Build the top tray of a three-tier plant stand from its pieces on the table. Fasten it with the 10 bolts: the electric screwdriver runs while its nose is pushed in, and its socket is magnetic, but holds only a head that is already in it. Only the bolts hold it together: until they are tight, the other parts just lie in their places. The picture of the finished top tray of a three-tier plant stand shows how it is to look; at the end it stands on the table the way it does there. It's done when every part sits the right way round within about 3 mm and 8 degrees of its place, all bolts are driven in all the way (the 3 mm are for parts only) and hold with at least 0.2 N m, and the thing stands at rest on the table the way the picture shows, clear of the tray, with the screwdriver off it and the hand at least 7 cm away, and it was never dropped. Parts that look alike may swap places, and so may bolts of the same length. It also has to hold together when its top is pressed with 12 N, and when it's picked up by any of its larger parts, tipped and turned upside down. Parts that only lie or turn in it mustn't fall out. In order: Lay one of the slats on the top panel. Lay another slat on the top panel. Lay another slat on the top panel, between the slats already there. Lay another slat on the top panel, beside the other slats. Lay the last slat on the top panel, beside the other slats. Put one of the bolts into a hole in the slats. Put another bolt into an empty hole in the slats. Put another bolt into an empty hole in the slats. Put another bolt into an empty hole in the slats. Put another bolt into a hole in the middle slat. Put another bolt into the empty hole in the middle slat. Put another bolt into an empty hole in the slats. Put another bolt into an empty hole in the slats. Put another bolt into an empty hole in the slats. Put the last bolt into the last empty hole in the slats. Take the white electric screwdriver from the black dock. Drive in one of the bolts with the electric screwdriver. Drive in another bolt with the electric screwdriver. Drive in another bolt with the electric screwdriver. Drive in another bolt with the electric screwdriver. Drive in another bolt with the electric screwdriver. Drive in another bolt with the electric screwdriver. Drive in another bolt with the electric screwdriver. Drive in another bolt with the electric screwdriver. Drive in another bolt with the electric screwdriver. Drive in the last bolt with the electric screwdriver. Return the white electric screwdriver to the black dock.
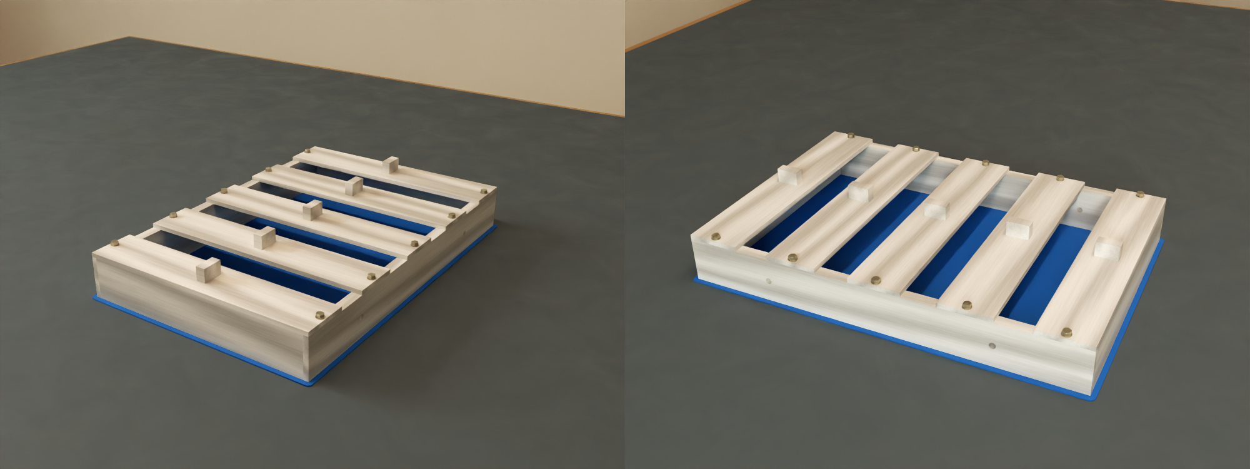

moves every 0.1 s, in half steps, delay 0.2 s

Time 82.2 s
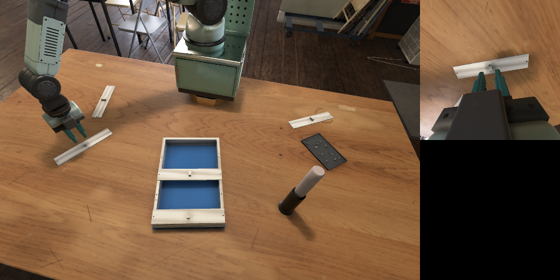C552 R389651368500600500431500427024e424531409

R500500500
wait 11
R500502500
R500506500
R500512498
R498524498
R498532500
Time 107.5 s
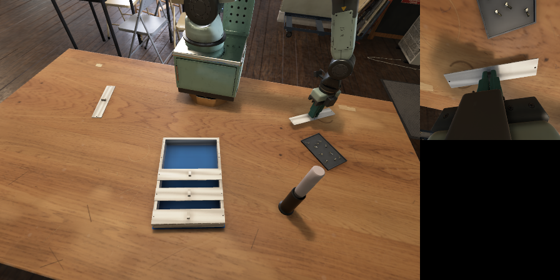C552 R611652407500600499405500468007e574523427

R410470453502506500500
R408476451502506500500
R406478451500506502500
R406478451500506502500
R408480451500508500500
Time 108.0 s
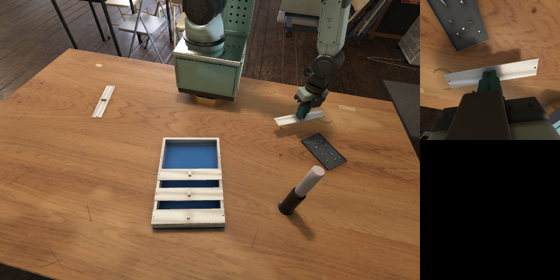C552 R588644394500600500404500473007e561511415

R404482451500508500500
R404486453500508500500
R402488453500506502500
R402488453500506502500
R404490455500506500500
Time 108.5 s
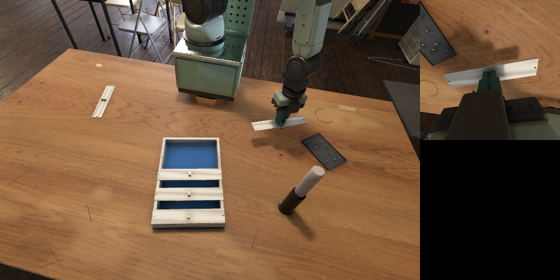C552 R564640382500600500402500479007e546505404

R400494455500508500500
R402498457500508500500
R400498459500508502500
R398500461500508502500
R398502461500508500500
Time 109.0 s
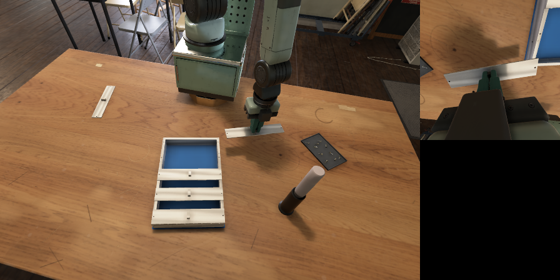C552 R539638370500600500401500485007e528502393

R400506463500506500500
R400508463498506500500
R396508463498506502500
R396508465500508500500
R400510467500506500500
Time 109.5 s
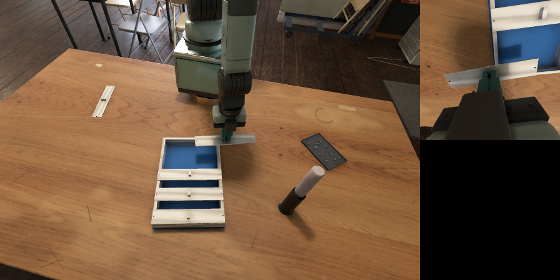C552 R510640359500600499400500492007e509503386

R408512469500506500500
R426512475500506502500
R442516478
R462522486
R480526494500502500500
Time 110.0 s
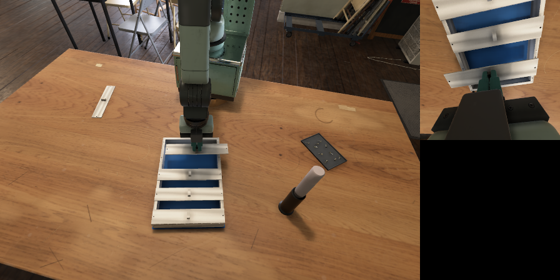C552 R490643352500600500400500496007e493508381

R492524496
R498518498
R502510500
hold
hold
